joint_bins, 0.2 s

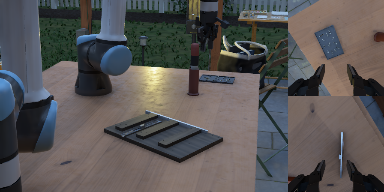R joints -68 -3 135 133 90 -29, 321 -711 839, 0 1 -100, -63 -77 -1, 54. L joints -49 6 113 119 90 106, 478 699 913, 0 0 -100, -43 -90 0, 55. Camera 687 -1263 1324, -23 92 -31, 97 24 0

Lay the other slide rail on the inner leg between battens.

125 133 123 128 128 126 161 128 128 128 128 128 128 165
